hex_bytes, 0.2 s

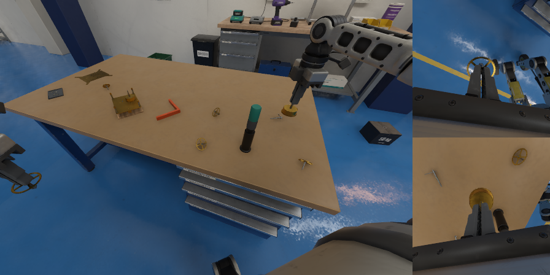R 316 296 484, -1 100 0, 3 0 -100, 4. L -410 307 177, 1 100 0, 100 -1 -6, 4. Base. Head -20 45. Camera 502, 0 71 71, 100 0 0

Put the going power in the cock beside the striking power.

75C86370380980163CFFF800800800800800800FFF800800800800800
